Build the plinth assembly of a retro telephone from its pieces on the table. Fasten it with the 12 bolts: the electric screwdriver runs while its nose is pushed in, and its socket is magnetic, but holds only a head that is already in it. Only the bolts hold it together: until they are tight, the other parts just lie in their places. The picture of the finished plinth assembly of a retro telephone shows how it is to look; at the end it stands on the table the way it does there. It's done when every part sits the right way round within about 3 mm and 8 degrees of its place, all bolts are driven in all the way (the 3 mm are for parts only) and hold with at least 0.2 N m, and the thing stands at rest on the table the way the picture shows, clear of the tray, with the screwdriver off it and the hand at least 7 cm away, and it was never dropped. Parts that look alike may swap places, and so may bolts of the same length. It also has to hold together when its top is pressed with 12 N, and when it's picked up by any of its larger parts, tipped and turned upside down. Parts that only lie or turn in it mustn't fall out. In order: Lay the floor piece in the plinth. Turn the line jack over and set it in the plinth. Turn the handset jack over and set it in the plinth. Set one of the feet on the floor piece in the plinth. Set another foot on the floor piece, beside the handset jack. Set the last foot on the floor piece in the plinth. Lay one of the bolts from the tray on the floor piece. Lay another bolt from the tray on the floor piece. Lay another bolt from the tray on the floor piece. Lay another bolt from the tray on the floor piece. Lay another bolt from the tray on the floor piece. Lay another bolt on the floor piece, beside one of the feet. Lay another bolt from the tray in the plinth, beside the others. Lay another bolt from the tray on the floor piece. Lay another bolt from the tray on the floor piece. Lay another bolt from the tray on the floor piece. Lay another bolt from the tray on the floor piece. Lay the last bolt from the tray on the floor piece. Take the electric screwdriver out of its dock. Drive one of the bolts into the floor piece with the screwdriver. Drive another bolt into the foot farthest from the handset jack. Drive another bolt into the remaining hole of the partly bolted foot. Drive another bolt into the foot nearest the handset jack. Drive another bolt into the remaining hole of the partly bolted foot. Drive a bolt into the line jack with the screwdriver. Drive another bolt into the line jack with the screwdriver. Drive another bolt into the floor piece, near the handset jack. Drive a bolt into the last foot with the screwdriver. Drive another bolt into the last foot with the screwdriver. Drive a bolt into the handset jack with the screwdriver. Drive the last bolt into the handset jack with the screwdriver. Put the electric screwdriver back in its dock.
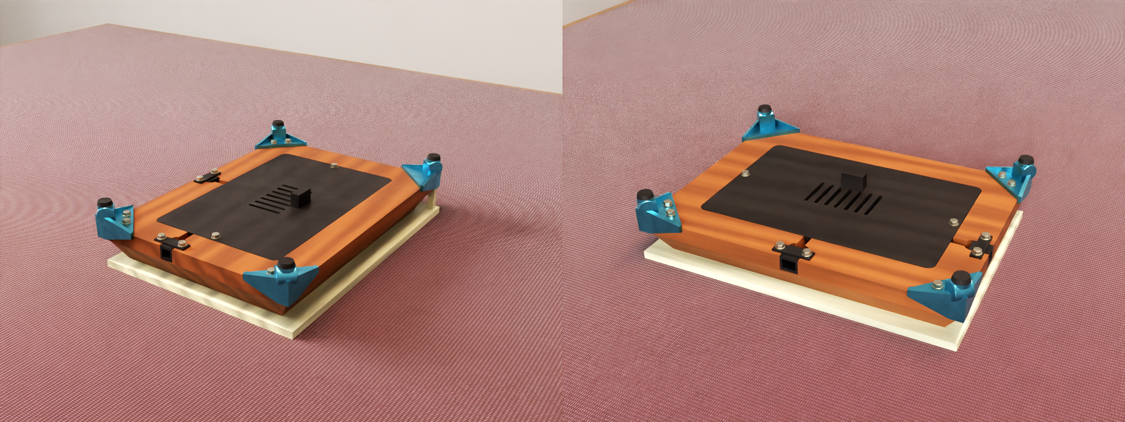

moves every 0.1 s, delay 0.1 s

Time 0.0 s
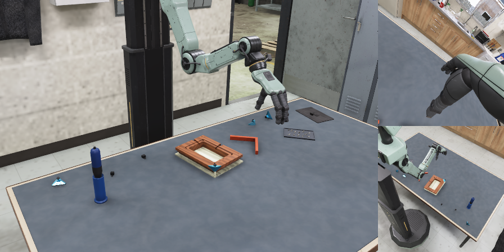C525 R581629568501600499556499417115t519487648i527625649m505626650r484626645e508605651

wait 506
Ri499500500m500497500
Ri497500500m500477497r500485501
Ri495500500m501444479r500454492
Ri494500499m502436451r502429461
Rm502458448r503443442
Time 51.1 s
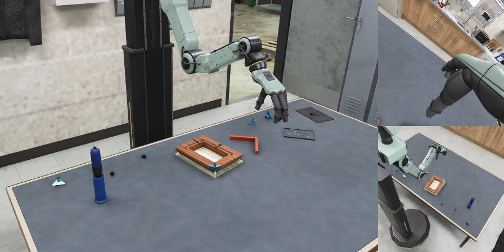C525 R581629568501600499556499417103t519487648i524625649m505594644r484603645e508605651

Rm502486466r503475451
hold
Rm500499496r500499492
Rr500501495
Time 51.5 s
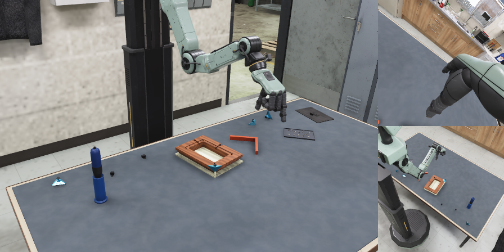C525 R581629568501600499556499417080t520487647i520620650m508553591r487548585e508605651

Rr500501496
hold
hold
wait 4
R500497500
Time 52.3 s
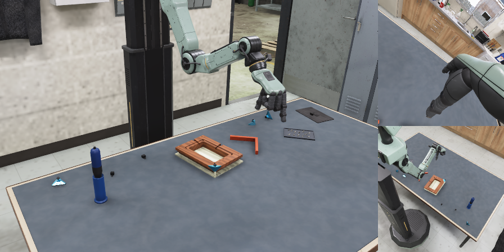C525 R581629568501600499556499417080t520487647i520620650m508552590r487549580e508605651

R500494500t500501500i499501500
R500492500t500504501i499497500
R500491500t500507501i500494500
R500493500t500509501i500491500
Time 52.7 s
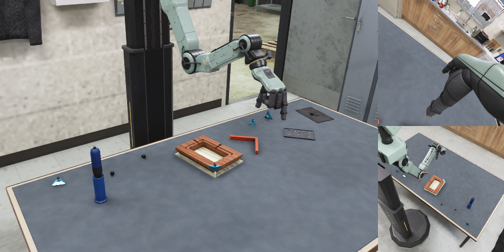C525 R581626568501600499556499417076t520490648i519618650m508552590r487549580e508605650

Rt500510500i500491499
Rt500510500i500490500
Rt500510500i500490497
Rt500510499i500490491
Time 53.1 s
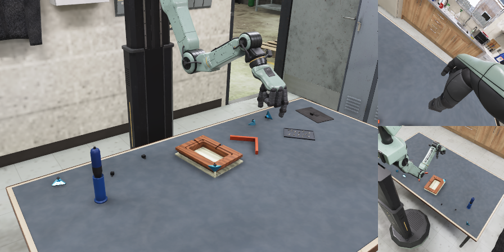C525 R581625568501600499556499417057t520503649i520605650m508552590r487549580e509604650

Rt500510495i501491487
R500503500t500511487i502492484
R500508500t502511482i502491490e500508500
R500513501t502508486i502491495e500515500
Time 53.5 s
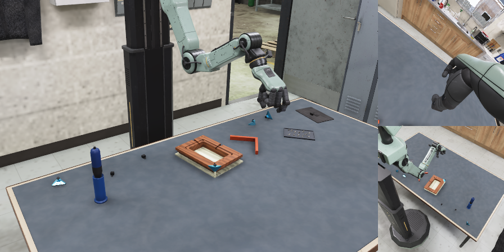C525 R581626568501600499556499417034t520518639i521590633m508552590r487549580e509604650

R500517500t501507493i501490499e500519500
R500520500t500508498i500495500e500521500
R500524500t500509499i500495500e500525500
R500527500i500495500e500528500
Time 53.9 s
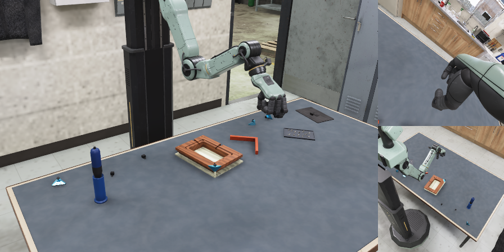C525 R581634568501600499556499417019t522528629i523581631m508552590r487549580e509612650

R500531500t500506500e501533499
R500534500t500501500i500498500e501538499
R500535500t500501500e502543498
R500536500t500502500e503548496
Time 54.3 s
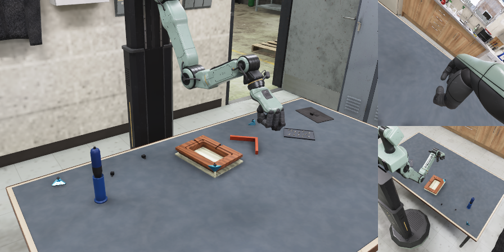C525 R581648568501600499556499417011t522534629i523577631m508552590r487549580e508623651

R500536500t501501499i501496499m500500499e505553495
R500536500t501506497i501492497m500500497r500500497e506558493
R500535500t500499500i500501500m500500499r500500499e507563492
R500534500t499500501i499503501m500501501r500500501e508567490
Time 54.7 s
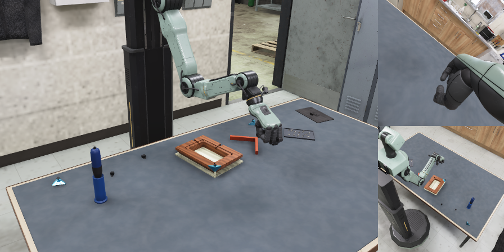C525 R581665568501600499556499417004t523538627i524572629m508552588r487549578e507634652

R500532500e510569489
R500529500t500500501m500500501e511571487
R500526500e511571487
R500522500e512569486
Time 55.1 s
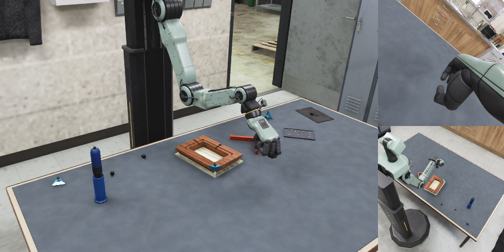C525 R581678568501600499556499417008t522537629i524576630m508552589r487549580e506644653

R500518500e512566485
R500513499e512561485
R500508500e512554486
R500504500e511545487
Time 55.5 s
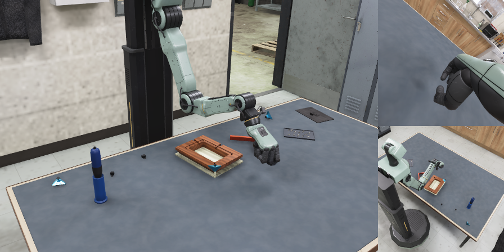C525 R581686568501600499556498417008t522537629i524576630m508552589r487549580e506654653

Re510536488
Re508528490
Re506519493
hold
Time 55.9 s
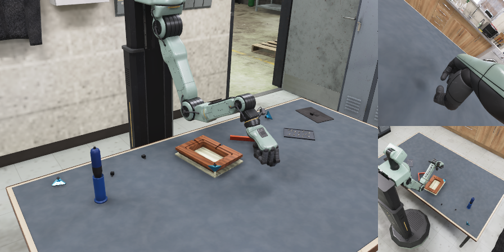C525 R581686568501600499556498417008t522537629i524576630m508552589r487549580e508663651

hold
R501500501
R505499509500498500500
R512496520500495500500
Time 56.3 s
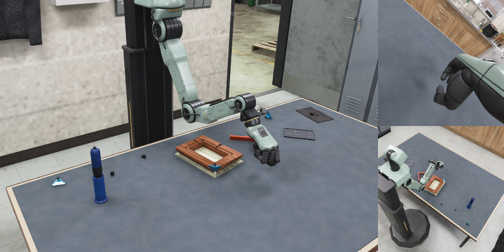C525 R581686569501600499556499417008t522537629i524576630m508552589r487549580e509665650

R519496532500492500500
R525496542501489500500
R527497546501488500500
R527497545501489499500
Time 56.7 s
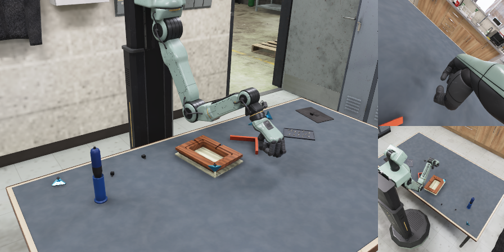C525 R591684584501600499567499426008t522537629i524576630m508552589r487549580e510667654

R527499545501489499500
R527499545501488499500
R528500546501488500500
R529500547501488500500
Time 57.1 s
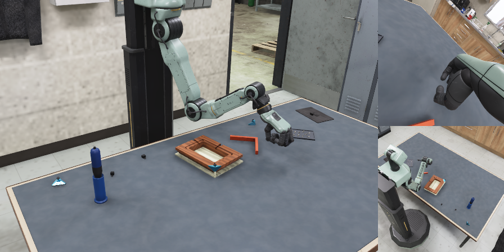C525 R603683605502600500579498438008t522537629i524576630m508552589r487549580e512668661

R530500547501489499500
R528500546501489499500
R527500546501488499500
R528500546501488499500
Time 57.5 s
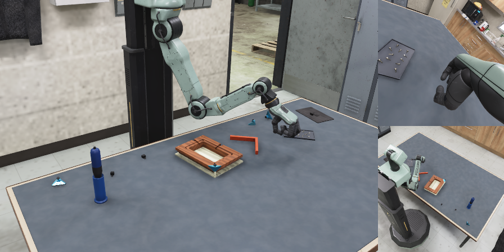C525 R615683626502600501588499453008t522537629i524576630m508552589r487549580e517668667

R529502546501489499500
R529503545501489499500
R529503545501488499500
R529502545501488499500
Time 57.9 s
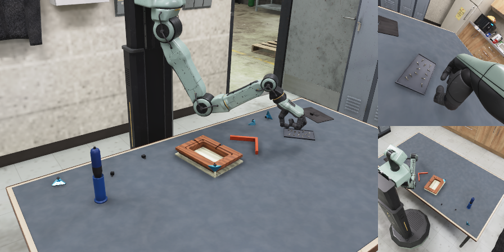C525 R628684646503600502595498469008t522537629i524576630m508552589r487549580e522666672

R528501546501488499500
R528500546501489499500
R528501546501489499500
R529500546501488499500
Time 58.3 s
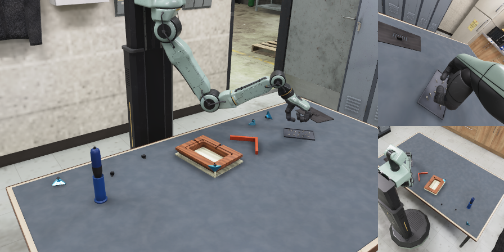C525 R640685667502600503599498487008t522537629i524576630m508552589r487549580e530662677

R528501546501488499500
R526501545501489498500
R526502546501489498500
R528502546501489499500
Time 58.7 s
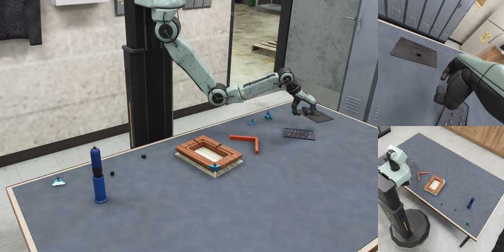C525 R652685687502600504600497504008t522537629i524576630m508552589r487549580e539657682

R529502545501489499500
R530502544501489499500
R528502542501489498500
R526503540501489498500
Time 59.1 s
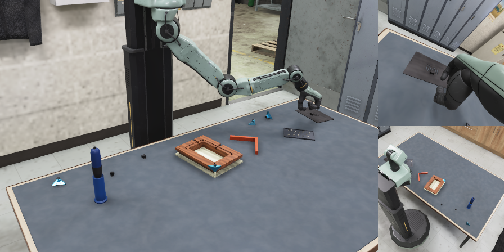C525 R665687707501600506598498522008t522537629i524576630m508552589r487549580e550647689

R522504534501491498500
R519504527501493498500
R512504516501496499500
R505501505
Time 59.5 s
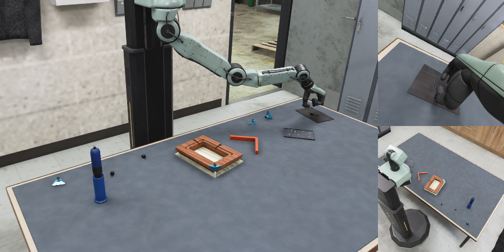C525 R674689722502600507594496534008t522537629i524576630m508552589r487549580e561634694

hold
R500500499
hold
hold
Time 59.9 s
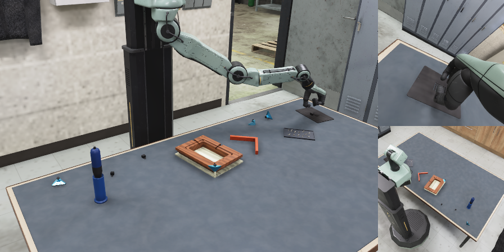C525 R674689722502600507594496534008t522537629i524576630m508552589r487549580e562632695

hold
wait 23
R500500499
R500504492500499499500
R500508484499498499500
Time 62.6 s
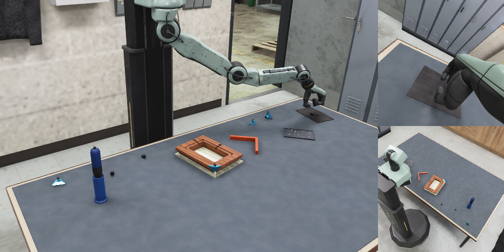C525 R675689722502600507594495534008t522537629i524576630m508552589r487549580e562632695

R500514483
R500515487500499500500
R500514493
R500510498
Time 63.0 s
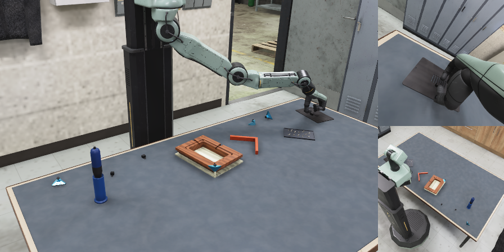C525 R675695715502600506593495536008t522537629i524576630m508552589r487549580e562632692

R499508501
R499508500
R500505500
hold
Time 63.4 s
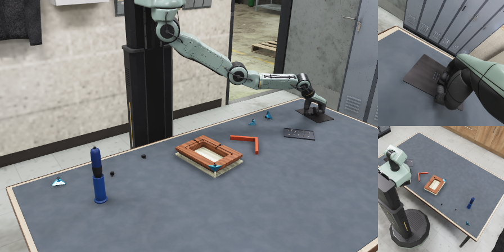C525 R674699715503600506593495536008t522537629i524576630m508552589r487549580e562631691

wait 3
Rt500502500i500498500
Rt500504500i501495500
Rt500504500
R500501500i501495500
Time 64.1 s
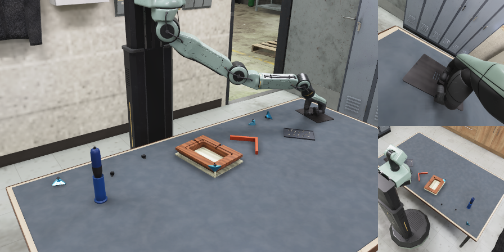C525 R675699715503600506593495536005t522539629i524574631m508552589r487549580e563631691

Rt500502500i500495500
Rt500502500i500495500
Rt500503500i500495500
Rt500504500i500501500
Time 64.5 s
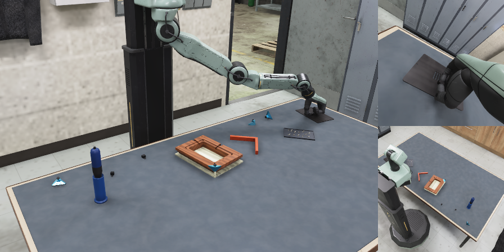C525 R675699715503600506593495536000t522542628i524568631m508552589r487549580e563631691

Rt500500499i500499500
Rt500502498i500497498m500500499r500500499
Rt500504498i501493497m500500496r500500496
Rt501506497i502493496
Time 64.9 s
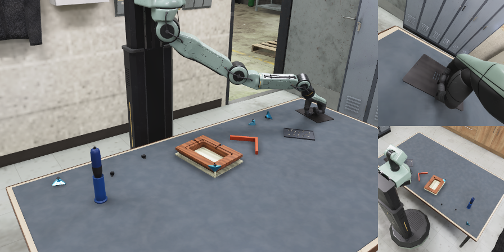C525 R675699715503600506593495536000t522543628i525567630m508552589r487549579e563631691

Rm500500496r500500496
Rt501506498i501493497m500500496r500500497
Rm500500496r500500497
Rm500500496r500501497
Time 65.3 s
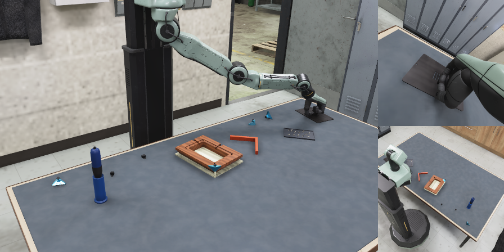C525 R675699715503600506593495536000t523544628i525566630m508552583r487549574e563631691

Rm500500496r500501497
R500498499m500500496r500501497
R500495500m500501497r500501497
R500491500
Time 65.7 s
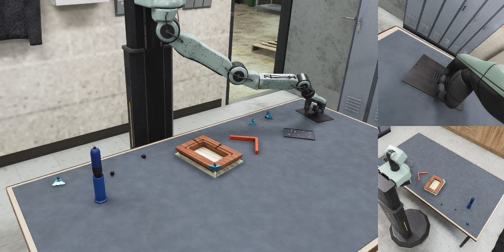C525 R675698715503600506593495536000t522543628i525566631m508552578r487550570e562631691

R499490501m500501498r500501498
R500488500
R500486500
R501487499r500501500
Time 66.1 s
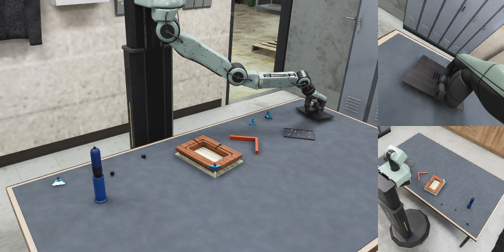C525 R674694715503600506593495536000t522543628i525566631m508554575r487551567e562632691

hold
R500498500
hold
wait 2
R500497500
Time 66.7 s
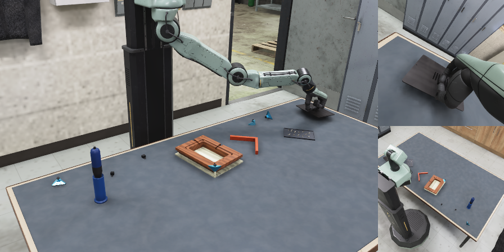C525 R675691715503600506593495536000t522543628i525566631m508554575r487552568e562632691

R500493500e500496500
R500489500e500490500
R500484500e500484500
R500480500e500480500
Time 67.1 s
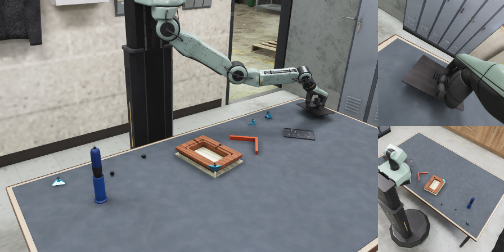C525 R675688715503600506593495536000t522543628i525566631m508554575r487552568e562630691

R500476500e500476500
R500474500e500473500
R500470500e499469500
R499468499e499465499
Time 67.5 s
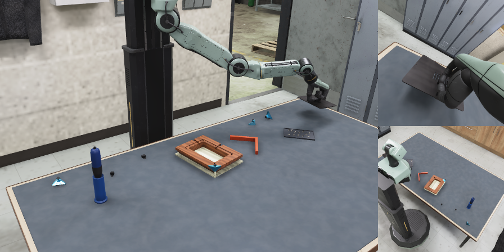C525 R675677715502600506593496536000t522543628i525566631m508554575r487552568e562621691

R499465499e498460499
R499464500e497455500
R499463500e496450500
R498463500e495446500
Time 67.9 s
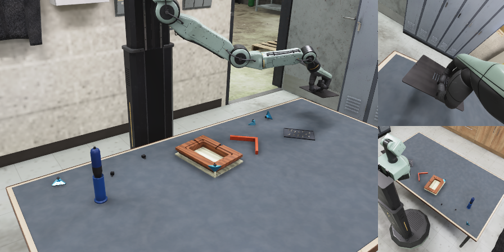C525 R675661715501600506593497537000t522543628i525566631m508554575r487552568e563609691

R497463500e493442500
R497464500e491439500
R497466500e490437500
R496468500e489435500
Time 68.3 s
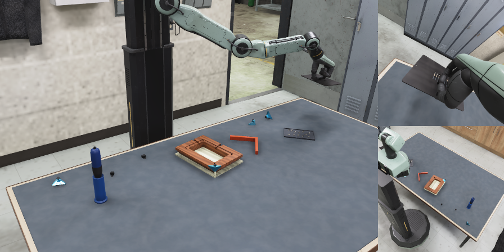C525 R675645715499600506593498537000t522543628i525566631m508554575r487552568e565597691

R496470500e487435500
R496472500e486436500
R496476500e485438500
R496480500e485441500
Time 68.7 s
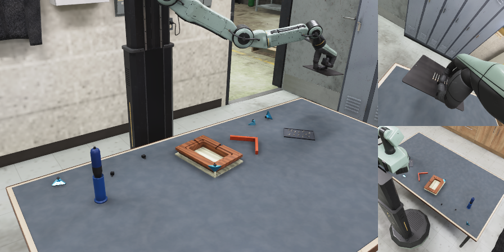C525 R675632715499600506593499538000t522543628i525566631m508554575r487552568e565585691

R495485500e485445500
R495490499e485451500
R496494499e486458499
Re488465500
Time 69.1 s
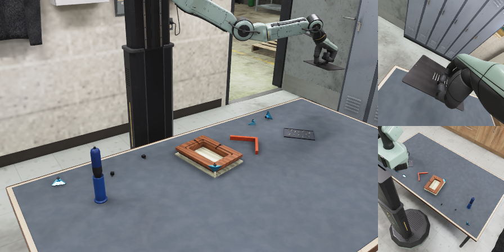C525 R675626715499600506593498537000t522543628i525566631m508554575r487552568e565576691

Re489472500
Re491479500
Re494485500
hold
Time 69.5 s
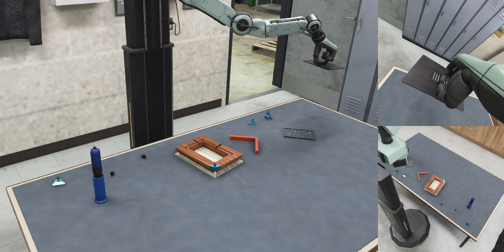C525 R675626715502600506593496537000t522543628i525566631m508554575r487552568e563570691

R499500500500500499500
R495501496
R485504488500499500500
R474509480500498500500
